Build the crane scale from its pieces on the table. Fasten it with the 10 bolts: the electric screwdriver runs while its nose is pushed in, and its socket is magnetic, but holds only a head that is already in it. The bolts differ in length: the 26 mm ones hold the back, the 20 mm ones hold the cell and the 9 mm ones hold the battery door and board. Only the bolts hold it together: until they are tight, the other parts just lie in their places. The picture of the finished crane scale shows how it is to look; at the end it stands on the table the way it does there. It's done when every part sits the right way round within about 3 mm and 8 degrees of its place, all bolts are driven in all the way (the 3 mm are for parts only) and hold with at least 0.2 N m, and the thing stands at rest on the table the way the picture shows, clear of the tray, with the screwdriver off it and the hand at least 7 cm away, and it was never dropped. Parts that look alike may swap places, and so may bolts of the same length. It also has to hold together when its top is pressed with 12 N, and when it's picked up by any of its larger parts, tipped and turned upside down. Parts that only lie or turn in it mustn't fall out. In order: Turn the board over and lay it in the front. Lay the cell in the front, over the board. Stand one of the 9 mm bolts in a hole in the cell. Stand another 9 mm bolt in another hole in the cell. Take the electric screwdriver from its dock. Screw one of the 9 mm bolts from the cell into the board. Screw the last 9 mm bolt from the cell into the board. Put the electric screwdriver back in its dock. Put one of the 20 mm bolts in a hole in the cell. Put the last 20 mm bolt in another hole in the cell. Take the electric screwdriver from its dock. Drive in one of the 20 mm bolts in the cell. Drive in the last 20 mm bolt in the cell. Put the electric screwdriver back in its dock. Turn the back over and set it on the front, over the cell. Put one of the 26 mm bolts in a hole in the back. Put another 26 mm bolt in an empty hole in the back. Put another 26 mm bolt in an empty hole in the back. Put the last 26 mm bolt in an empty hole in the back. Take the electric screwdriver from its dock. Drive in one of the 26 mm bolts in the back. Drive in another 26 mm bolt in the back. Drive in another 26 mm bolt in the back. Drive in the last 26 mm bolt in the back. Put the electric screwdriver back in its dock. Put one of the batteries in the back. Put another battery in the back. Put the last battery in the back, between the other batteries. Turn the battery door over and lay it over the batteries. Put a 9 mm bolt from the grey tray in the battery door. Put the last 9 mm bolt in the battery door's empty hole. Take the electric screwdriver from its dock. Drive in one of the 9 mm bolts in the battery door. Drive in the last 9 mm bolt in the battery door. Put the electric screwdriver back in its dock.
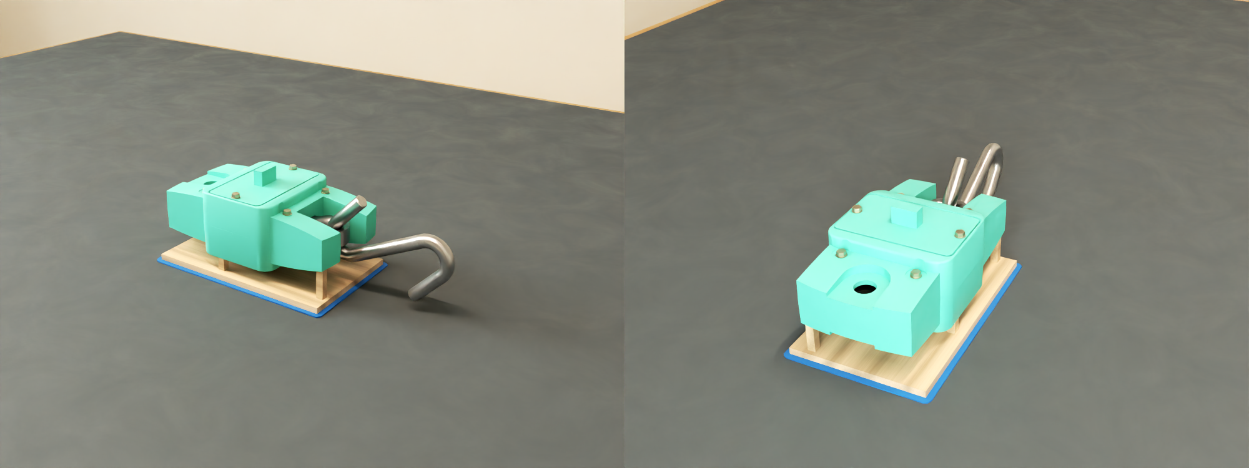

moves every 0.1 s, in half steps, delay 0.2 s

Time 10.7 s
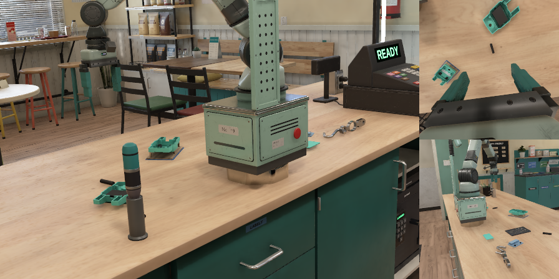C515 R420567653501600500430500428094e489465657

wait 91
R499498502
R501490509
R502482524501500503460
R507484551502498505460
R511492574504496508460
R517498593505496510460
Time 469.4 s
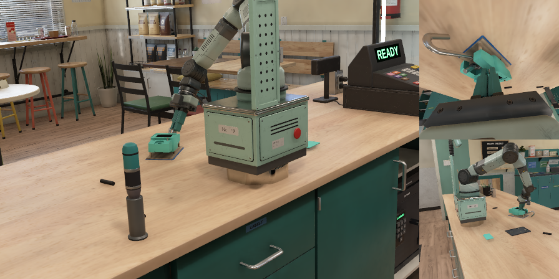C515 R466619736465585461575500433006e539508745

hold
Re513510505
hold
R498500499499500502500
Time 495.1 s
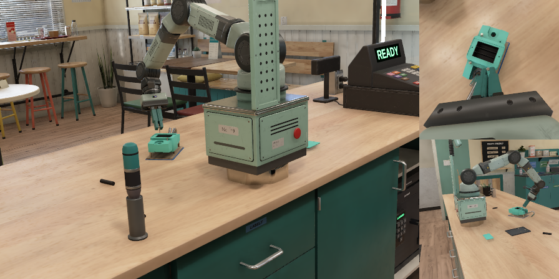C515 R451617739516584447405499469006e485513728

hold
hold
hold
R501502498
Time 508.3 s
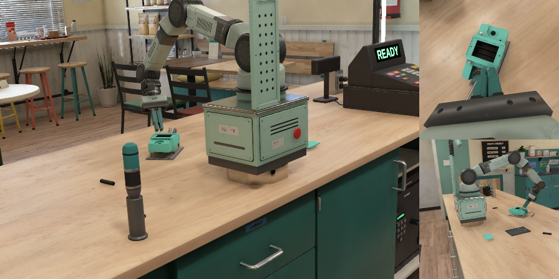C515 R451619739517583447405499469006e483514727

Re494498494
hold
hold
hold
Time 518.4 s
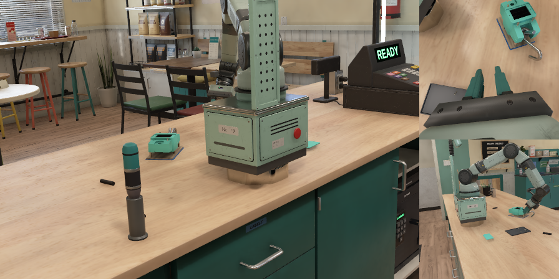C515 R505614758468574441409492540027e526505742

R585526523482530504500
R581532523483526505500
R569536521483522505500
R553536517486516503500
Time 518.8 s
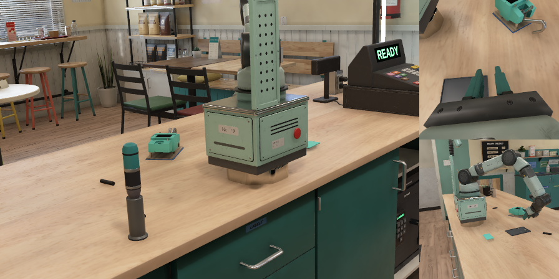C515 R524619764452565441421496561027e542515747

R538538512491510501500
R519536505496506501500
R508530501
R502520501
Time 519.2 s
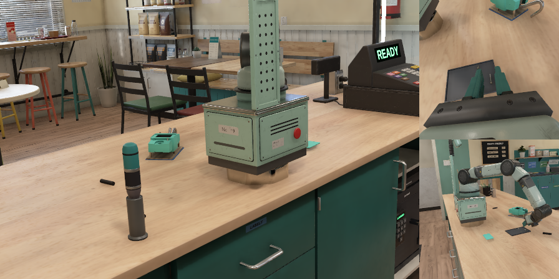C515 R534626768445559441427500569027e552530750

R500512500
hold
hold
hold
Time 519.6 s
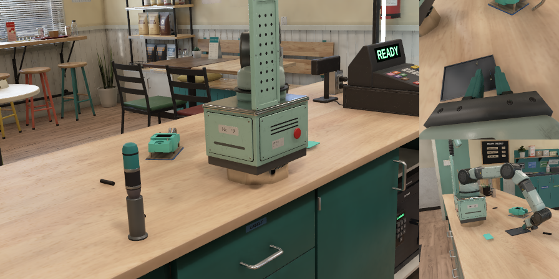C515 R535631768444559442428500569027e554535750

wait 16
R500500500500500500492
hold
hold
hold
hold
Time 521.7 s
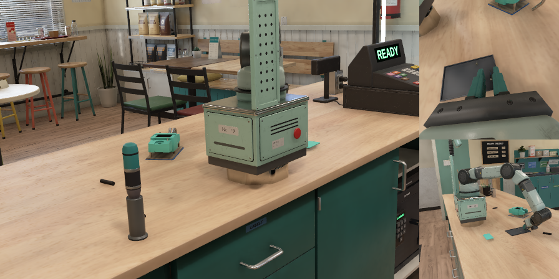C515 R535631768444559442428500569019e553535750

R500502500
R498506499
R498508499
R498508499
R500508500
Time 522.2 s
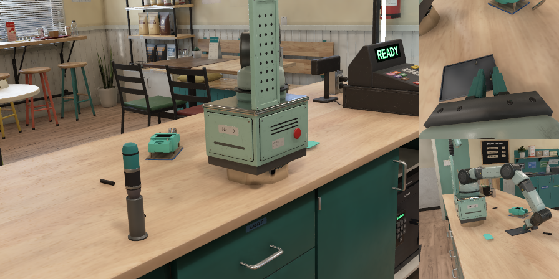C515 R535632768444559442428500569019e553535750

R500508500
R500506500
R500500500
hold
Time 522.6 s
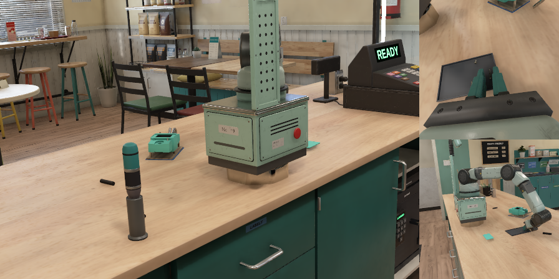C515 R535633768444559442428500569019e553537750

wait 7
R498498499500500500490
hold
R500500500
hold
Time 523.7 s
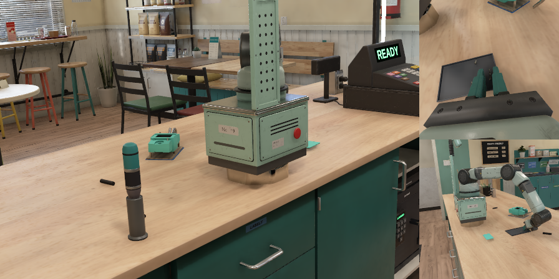C515 R535633768444559442428500569017e553537750

hold
hold
R500502500
R500504500
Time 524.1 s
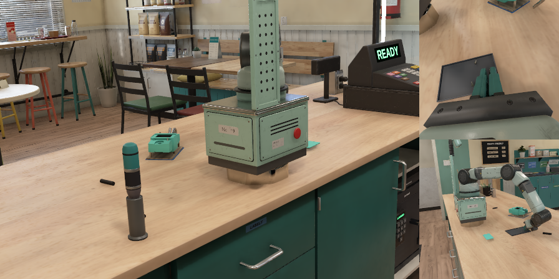C515 R535633768444559442428500569008e553537750

R502504501
R502504501
R500504500
R500504500
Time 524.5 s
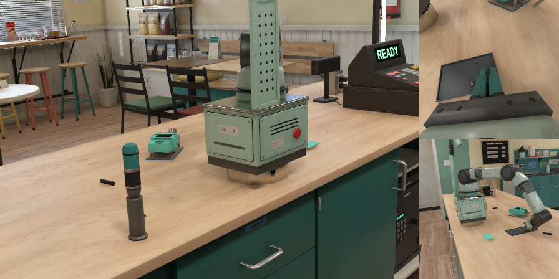C515 R535634768444559442428500569008e553537750

R500500500
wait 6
R500500500500500500492
hold
hold
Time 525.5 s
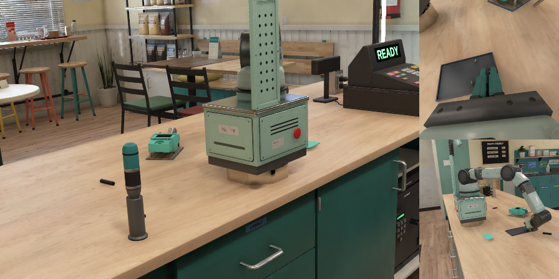C515 R535634768444559442428500569008e554538750

hold
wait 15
R500498500
R500486500
R496472499
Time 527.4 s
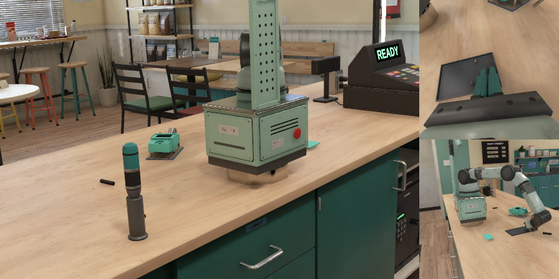C515 R535634768444559442428500569006e554538750

R483456494504500495500
R465446485509500488500
R442446477514502479500
R426454469518502475500
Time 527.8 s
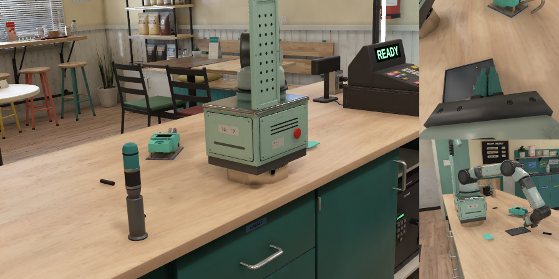C515 R534629767445560443428500570006e552531750

R422464463521502471500
R423470461521502471500
R425474460522502470500
R427480461521502471500
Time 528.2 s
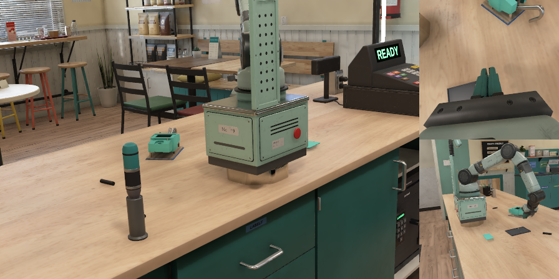C515 R519619761456576452430504571006e538506744

R423482459523504472500
R424484457524504470500
R422482457524504470500
R421482459523504472500
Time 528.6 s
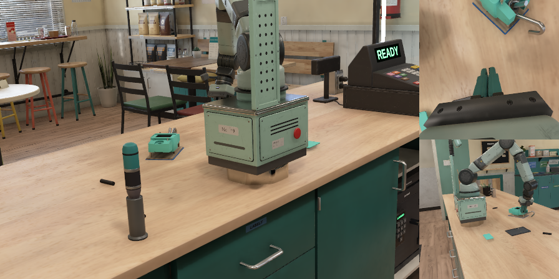C515 R503614752473590466432507573006e519490732

R421482459523504472500
R421484454523502472500
R423486455525502473500
R423486455525504471500
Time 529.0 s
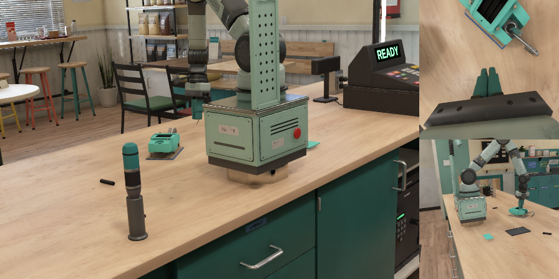C515 R484610741495599486437508577006e498481714

R425488454525504473500
R422490450525504471500
R426492452525504473500
R428494453525504473500
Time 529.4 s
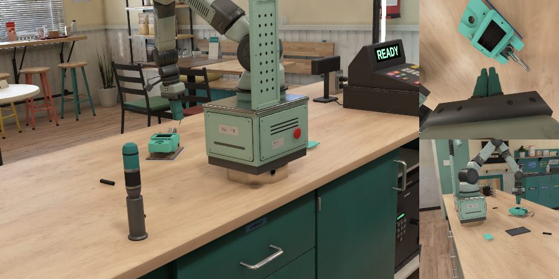C515 R470608732513599502440507580006e476482688

R432500454524502475500
R438508459522502476500
R447522464518502481500
R460532470514502486500
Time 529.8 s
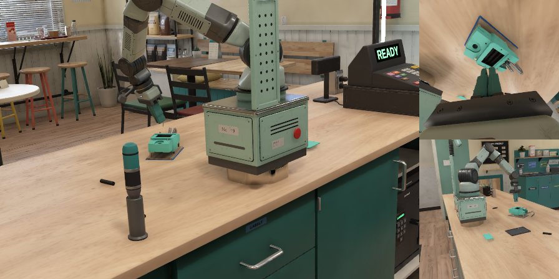C515 R453607721535591521443503582006e461494660

R478538484509502493500
R492538493503500497500
R498528499
R500518500500500500500
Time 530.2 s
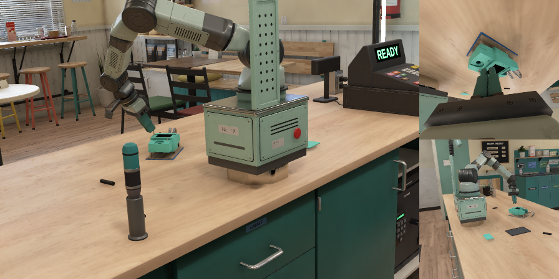C515 R446613716544585528445501583006e454508648

hold
hold
R500500500
hold
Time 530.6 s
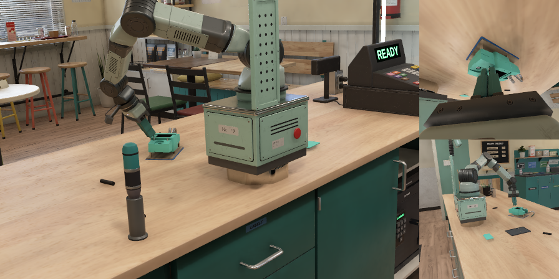C515 R446617716544585528445501583006e453511649

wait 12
R499502502
hold
R497504501
R498506499
R500506500
R500504500
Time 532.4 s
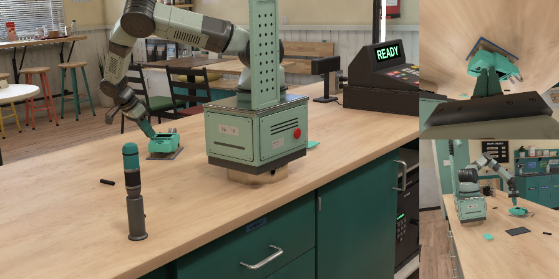C515 R446617716544585528445501583006e453512649

hold
R498502499
R500504500
hold
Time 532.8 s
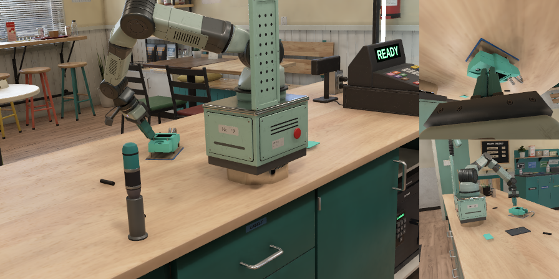C515 R446618716544585528445501583006e452512649

hold
R500502500
hold
R502502501
